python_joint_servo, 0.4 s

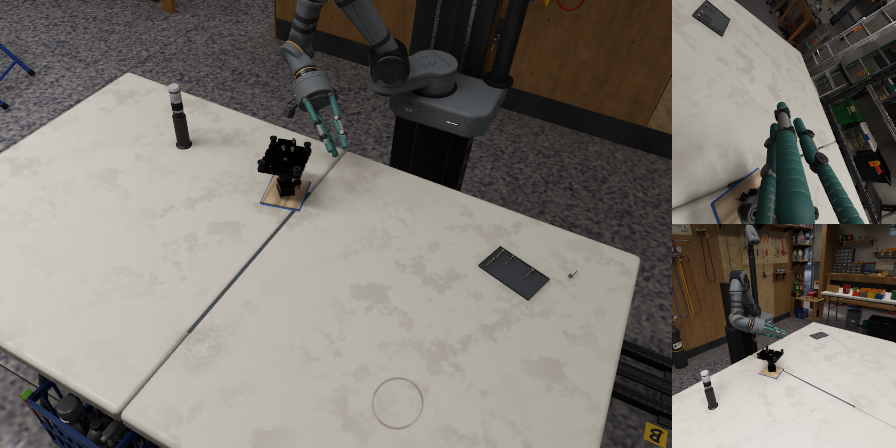R joints 35 27 26 140 38 86 80, 476 -101 200, 59 70 -41, 28 30 91, 30. Torso joints 678. Base. Camera 1534 391 1098, -64 -29 -71, -45 89 4
arm.servo_j([0.610, 0.479, 0.452, 2.450, 0.667, 1.492, 1.397])
arm.gripper.move(0.030)
torso.move(0.678)
base.move(0.000, 0.000, 0.000)

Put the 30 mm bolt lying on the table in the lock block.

arm.servo_j([0.195, 0.751, 0.223, 2.536, 0.730, 1.342, 1.065])
arm.gripper.move(0.024)
